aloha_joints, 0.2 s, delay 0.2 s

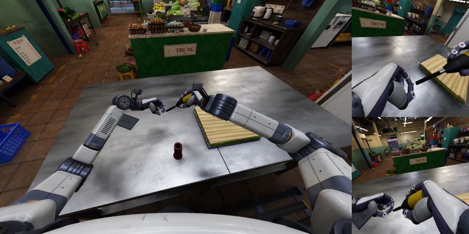R joints 56 41 -60 124 27 -64 103, 557 -31 225, 26 68 -69, 96 -23 13, 27, tips 16 24 124, 24 66 125, 6 66 125, -10 43 56, -22 42 51. L joints 34 27 -27 92 72 -64 30, 588 65 127, -24 -74 -63, -96 26 6, 0, tips 18 -41 107, 19 -53 108, 6 -45 65, -10 -42 57, -21 -41 52. Torso joints 646. Base. Head 0 48. Camera 129 0 596, 67 0 -74, 0 -100 0
[0.602, 0.469, -0.468, 1.608, 1.263, -1.116, 0.517, 0.00, 0.018, -0.041, 0.107, 0.019, -0.053, 0.108, 0.006, -0.045, 0.065, -0.010, -0.042, 0.057, -0.021, -0.041, 0.052, 0.974, 0.719, -1.054, 2.156, 0.464, -1.115, 1.801, 0.28, 0.016, 0.024, 0.124, 0.024, 0.066, 0.125, 0.006, 0.066, 0.125, -0.010, 0.043, 0.056, -0.022, 0.042, 0.051, 0.646, 0.000, 0.000, 0.000, 0.001, 0.837]

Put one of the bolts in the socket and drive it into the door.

[0.592, 0.474, -0.467, 1.628, 1.260, -1.117, 0.528, 0.01, 0.018, -0.044, 0.104, 0.020, -0.049, 0.105, 0.006, -0.044, 0.066, -0.010, -0.042, 0.057, -0.021, -0.041, 0.052, 0.976, 0.719, -1.054, 2.159, 0.466, -1.118, 1.801, 0.12, 0.018, 0.053, 0.114, 0.023, 0.052, 0.121, 0.005, 0.054, 0.120, -0.010, 0.044, 0.056, -0.021, 0.041, 0.052, 0.646, 0.000, 0.000, 0.000, 0.000, 0.837]
